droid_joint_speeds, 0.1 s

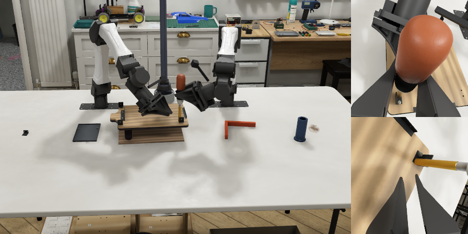R joints 29 11 109 21 65 72, 384 8 117, 29 64 -71, 43 58 69, 16. L joints 13 24 86 64 27 98, 405 44 210, -16 -88 -45, -99 16 2, 29. Camera 1876 -40 835, -90 5 -44, 5 100 0

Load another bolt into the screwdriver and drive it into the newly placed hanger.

[0.00, 0.00, 0.00, 0.00, 0.00, 0.00, 0.78, 0.00, 0.00, 0.00, 0.00, 0.00, 0.00, 0.75]
